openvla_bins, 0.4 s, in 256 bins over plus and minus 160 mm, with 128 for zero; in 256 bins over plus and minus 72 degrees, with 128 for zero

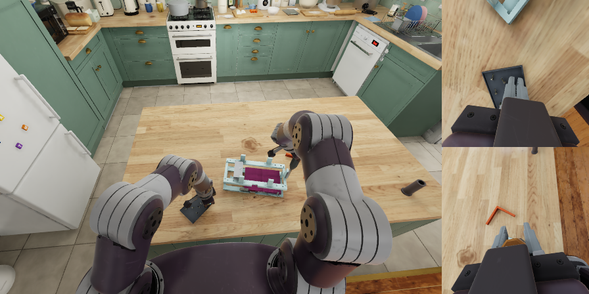R 348 35 798, 62 35 70, 28 74 -61, 35. L -68 268 929, 1 54 84, 43 75 -49, 6. Base. Camera 913, 0 -64 -76

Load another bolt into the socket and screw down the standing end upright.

128 129 131 128 128 128 70 128 130 128 120 105 92 22 128 128 128
